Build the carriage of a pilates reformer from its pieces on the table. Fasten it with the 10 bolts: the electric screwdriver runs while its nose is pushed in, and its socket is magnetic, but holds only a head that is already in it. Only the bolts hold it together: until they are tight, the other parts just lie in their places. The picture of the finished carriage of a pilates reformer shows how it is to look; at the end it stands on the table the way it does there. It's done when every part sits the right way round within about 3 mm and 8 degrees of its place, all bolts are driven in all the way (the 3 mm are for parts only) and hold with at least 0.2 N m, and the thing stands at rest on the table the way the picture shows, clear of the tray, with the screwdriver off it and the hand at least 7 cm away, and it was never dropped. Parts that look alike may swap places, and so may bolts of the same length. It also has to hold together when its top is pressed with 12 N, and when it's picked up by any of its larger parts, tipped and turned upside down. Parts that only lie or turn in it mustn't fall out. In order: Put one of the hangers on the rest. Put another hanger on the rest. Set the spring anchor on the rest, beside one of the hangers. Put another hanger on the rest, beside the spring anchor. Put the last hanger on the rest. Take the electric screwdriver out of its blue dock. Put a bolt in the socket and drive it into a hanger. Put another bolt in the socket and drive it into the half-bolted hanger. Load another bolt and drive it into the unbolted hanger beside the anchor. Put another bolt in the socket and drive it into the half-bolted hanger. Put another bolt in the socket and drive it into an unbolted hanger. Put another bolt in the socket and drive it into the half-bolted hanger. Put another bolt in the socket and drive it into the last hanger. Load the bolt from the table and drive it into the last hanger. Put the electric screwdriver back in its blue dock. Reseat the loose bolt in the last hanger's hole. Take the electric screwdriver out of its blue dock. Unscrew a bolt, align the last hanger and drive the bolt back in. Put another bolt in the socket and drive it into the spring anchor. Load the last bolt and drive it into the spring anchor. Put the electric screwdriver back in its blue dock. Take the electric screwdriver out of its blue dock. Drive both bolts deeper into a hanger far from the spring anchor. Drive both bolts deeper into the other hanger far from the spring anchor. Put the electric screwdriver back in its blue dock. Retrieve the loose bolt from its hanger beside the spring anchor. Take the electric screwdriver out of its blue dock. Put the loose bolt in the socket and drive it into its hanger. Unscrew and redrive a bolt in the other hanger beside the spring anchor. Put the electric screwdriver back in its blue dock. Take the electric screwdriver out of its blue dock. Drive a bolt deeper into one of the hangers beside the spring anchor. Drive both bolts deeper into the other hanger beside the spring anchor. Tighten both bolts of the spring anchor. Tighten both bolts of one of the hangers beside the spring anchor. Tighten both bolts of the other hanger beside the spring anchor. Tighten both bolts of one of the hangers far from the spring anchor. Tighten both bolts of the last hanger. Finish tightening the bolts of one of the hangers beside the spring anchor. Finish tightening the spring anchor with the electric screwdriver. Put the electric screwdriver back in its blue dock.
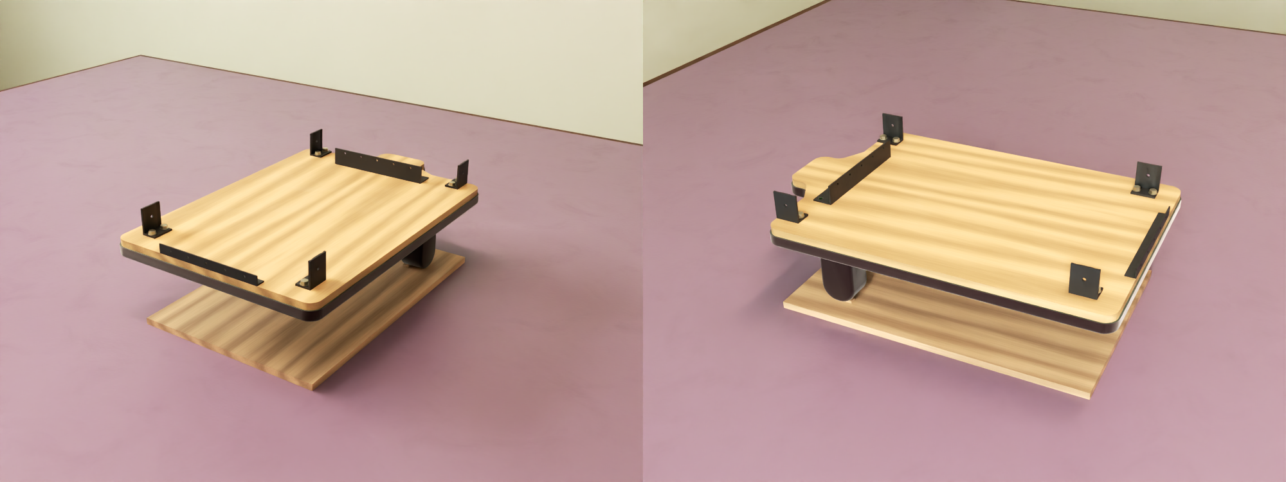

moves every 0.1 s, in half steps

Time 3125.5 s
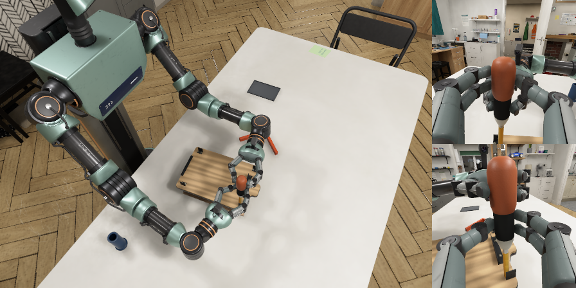C556 R510721351563503577577498437025t500479645i512521646m488521646e408713353 L512709354467498405405501533028t500522644i512477646m488477646e467714456

Rt500498500i500503500m500503500 L495494504
R497494502t500498500i500504500m500504500 L497494502500496500500
Rt500495500i500506500m500506500
R498494504t500492500i500507500m500507500 L498492504
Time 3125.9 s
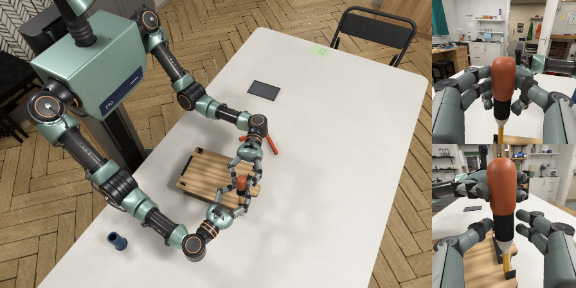C556 R510721351562502579579499438034t500474645i512526647m488526647e410710352 L512709354470498405405501530028t500522644i512477646m488477646e464716456

R498494504
hold
R495494504 L497490502
R495494504
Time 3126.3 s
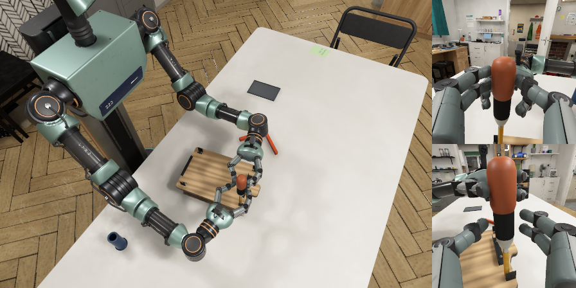C556 R510720352562502579579499438044t500469645i512530647m488530647e410710352 L512708354470498405405501530028t500522644i512477646m488477646e464716456

R497492502 L497494502
R500492503 L498492501500502500500
R500492503498504501500 L501490502499504498500
R498492504498508501500 L501490502499508498500
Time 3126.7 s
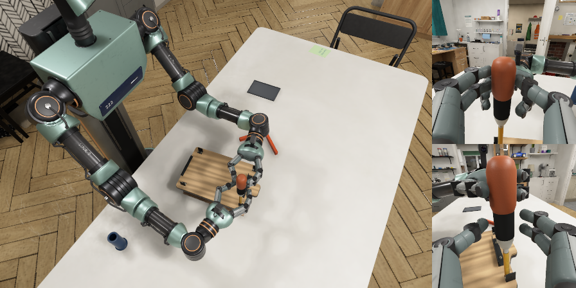C556 R510720352563503578578499437044t500469645i512530647m488530647e409711353 L512707354468498405405502532028t500522644i512477646m488477646e465715456

R495492504500510500500 L500492503500508500500
R495490504 L498490504500508500500
R497492502499504498500
hold
